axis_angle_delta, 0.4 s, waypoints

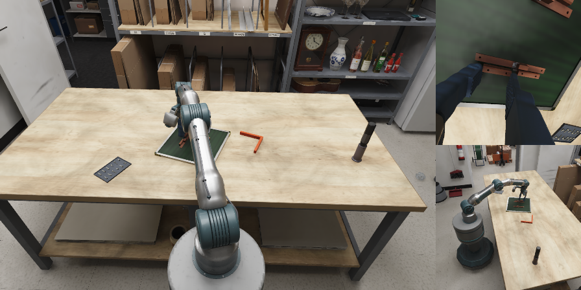R 699 209 36, -21 7 -97, -92 32 22, 44. Base. Camera -470 -7 926, 77 1 -63, 3 -100 1

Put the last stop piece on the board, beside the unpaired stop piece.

position: 0.0 0.0 -0.4; rotation: -0.10 -0.97 -0.20 0.1; gripper: 3.7
